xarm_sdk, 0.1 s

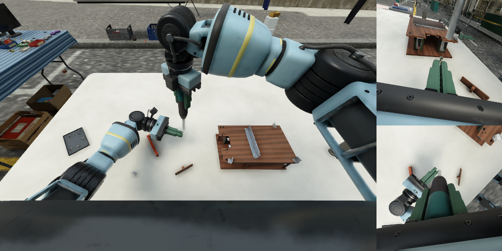R 499 18 303, 3 -3 -100, -71 -71 0, 32. L 509 37 101, -25 -96 -15, -97 26 0, 2. Base. Camera 156 1 610, 62 0 -78, 0 -100 0
right.set_servo_cartesian([499.2, 18.3, 303.0, -180.0, -2.2, -44.9])
right.set_gripper_position(250)
left.set_servo_cartesian([508.8, 37.4, 100.6, 179.6, -81.5, -104.5])
left.set_gripper_position(14)
base.move(0.0, 0.0, 0.0)

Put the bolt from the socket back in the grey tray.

right.set_servo_cartesian([472.2, -15.8, 316.0, -180.0, -2.1, -44.8])
right.set_gripper_position(3)
left.set_servo_cartesian([510.8, 46.4, 101.6, 179.8, -81.4, -104.6])
left.set_gripper_position(0)
base.move(0.0, 0.1, 0.0)
